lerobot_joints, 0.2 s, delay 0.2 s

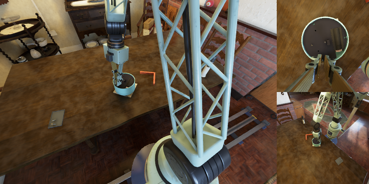R joints -5 26 126 15 36 -124, 577 97 121, -12 14 -98, -90 -44 5, 10. Torso joints 7. Base. Camera 49 180 670, 56 -25 -79, -41 -91 0
{"j1.pos": -4.8, "j2.pos": 25.5, "j3.pos": 125.5, "j4.pos": 14.8, "j5.pos": 35.9, "j6.pos": -123.9, "grip.pos": 6, "t1.pos": 7.3, "forward.pos": 0.0, "left.pos": 0.0, "turn_left.pos": 0.0}

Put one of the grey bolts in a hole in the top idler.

{"j1.pos": -4.7, "j2.pos": 25.7, "j3.pos": 125.8, "j4.pos": 15.2, "j5.pos": 35.1, "j6.pos": -124.5, "grip.pos": 1, "t1.pos": 7.3, "forward.pos": 0.0, "left.pos": 0.0, "turn_left.pos": 0.0}
